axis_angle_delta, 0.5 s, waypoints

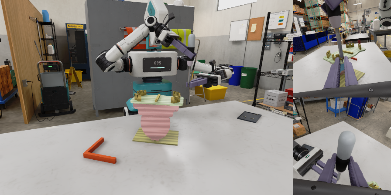R 538 30 366, 57 59 -57, 71 -70 -1, 32. L 528 35 223, 34 -94 -8, -94 -34 0, 11. Base. Camera 1328 -427 409, -92 27 -27, 29 96 0

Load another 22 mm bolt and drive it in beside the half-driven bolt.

right position: 0.1 -0.4 0.3; rotation: 0.78 -0.53 0.33 0.2; gripper: 0.0
left position: -0.2 0.5 0.0; rotation: -0.78 -0.48 0.41 0.1; gripper: 0.7
base: 0.0 0.0 0.0
